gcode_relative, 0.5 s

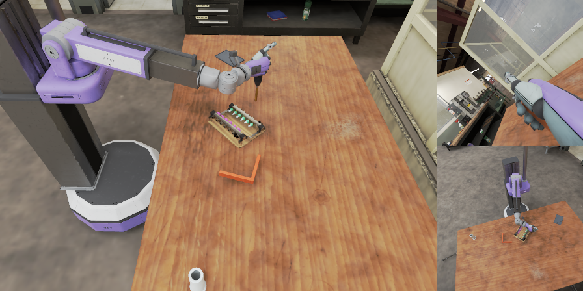R 803 17 1047, 12 99 -1, 99 -12 6, 0, tips 65 95 80, 22 30 64, 5 29 66, -11 29 68, -28 37 72. Base. Camera 653 -1021 1655, -1 66 -75, 100 2 0

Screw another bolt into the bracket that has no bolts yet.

G91 G1 X-15.3 Y113.8 Z-0.7 A-0.1 B0.0 C2.7 S0.0
